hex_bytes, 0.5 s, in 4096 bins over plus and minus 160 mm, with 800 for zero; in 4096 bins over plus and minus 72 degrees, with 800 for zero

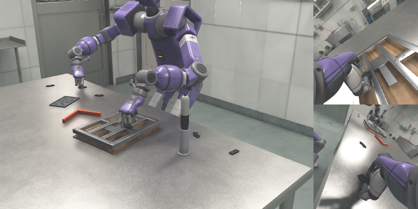R -460 637 1969, 0 100 0, 29 0 -96, 16, tips 17 25 106, 17 68 108, 6 44 74, -10 40 66. L -125 592 1296, -2 100 -1, 61 2 79, 5, tips 17 -32 107, 18 -60 108, 7 -45 63, -10 -43 56. Base. Camera 636, 0 35 94, 100 1 0

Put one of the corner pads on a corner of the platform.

7FA809827800800800D5E80080080080080080080080080080080080080480A8538148347E7FFF800800800800800800800800800800800800800800800
